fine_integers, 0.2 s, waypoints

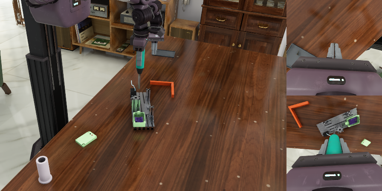R 478 -79 265, 1 0 -100, 18 -98 0, 36. L 371 459 59, 12 -32 -94, -74 -66 13, 2. Base. Camera 899 -1228 873, -28 79 -54, 93 35 4
47788,-7865,26517,31268,2796,78,3606,37149,45876,5874,26348,-11373,3448,188,0,0,0

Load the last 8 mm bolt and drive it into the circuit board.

46107,-3099,27627,31346,1399,56,2623,37646,40723,6652,24944,-11623,4910,25,-7,1,3
